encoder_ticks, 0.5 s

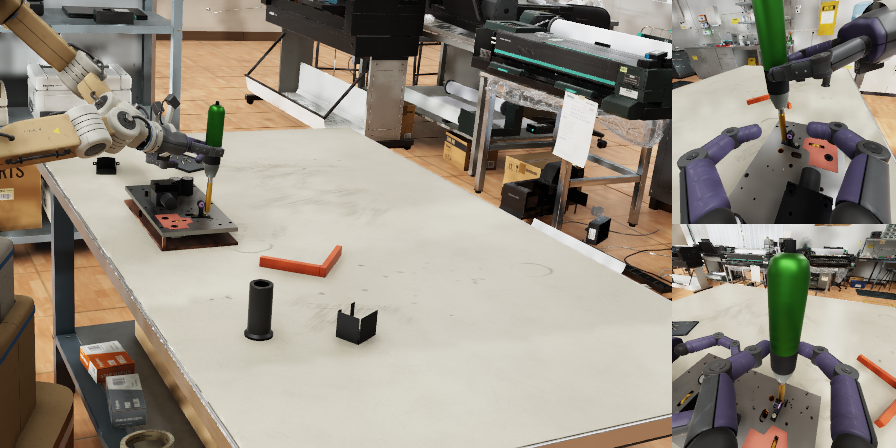R joints 41 27 -38 87 -30 -12 137, 593 -92 946, 68 68 -27, 71 -71 -2, 27, tips 0 -22 145, 0 22 146. L joints 47 17 -78 82 11 -14 140, 545 -48 898, 69 -70 -17, -71 -70 0, 47, tips 0 32 130, 0 -32 131. Torso joints 473. Base. Camera 765 -1979 1457, 5 94 -33, 100 -2 8
2509,2358,1617,3039,1708,1909,3610,27,0,-22,145,0,22,146,2579,2244,1164,2979,2170,1889,3636,47,0,32,130,0,-32,131,473,0,0,2048

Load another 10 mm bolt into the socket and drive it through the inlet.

2506,2356,1616,3043,1711,1904,3608,12,0,6,132,0,-18,125,2579,2244,1164,2980,2170,1889,3636,48,0,32,131,0,-32,131,474,0,0,2048
